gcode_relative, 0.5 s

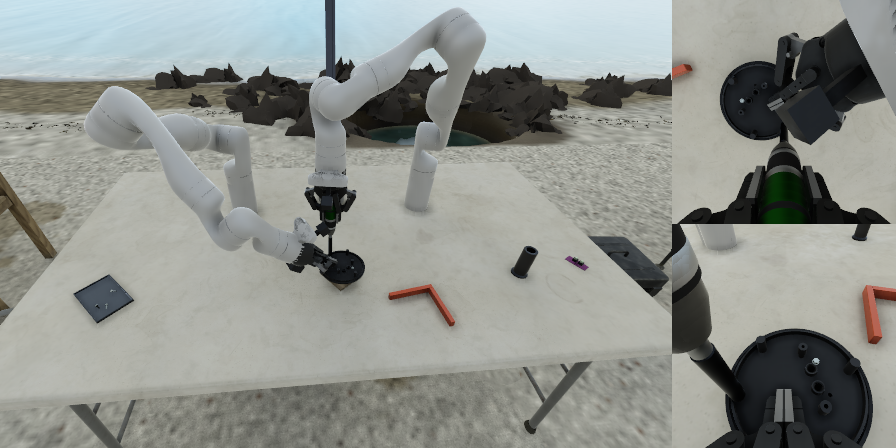R 428 -41 80, -29 69 -66, 92 40 0, 0. L 383 -36 214, -4 1 -100, -18 -98 -1, 30. Camera 1085 -98 741, -78 9 -62, 9 100 2

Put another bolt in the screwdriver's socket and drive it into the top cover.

T2 G91 G1 X0.6 Y-0.8 Z-1.3 A0.3 B0.5 C0.1 S0.1
